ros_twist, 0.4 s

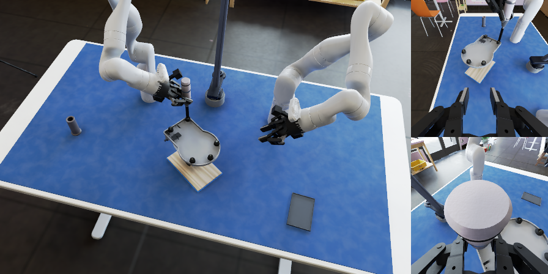R 308 -58 333, -38 67 -63, 87 50 0, 35. L 418 270 350, 0 -72 -70, -100 0 0, 39. Camera 1166 220 1309, -57 -13 -81, -24 97 2

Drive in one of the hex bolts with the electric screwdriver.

right_twist: {linear: {x: 0.000, y: 0.000, z: 0.018}, angular: {x: 0.00, y: 0.00, z: 0.00}}
right_gripper: {position: 0.000}
left_twist: {linear: {x: 0.000, y: 0.000, z: 0.000}, angular: {x: 0.00, y: 0.00, z: 0.00}}
left_gripper: {position: 0.039}
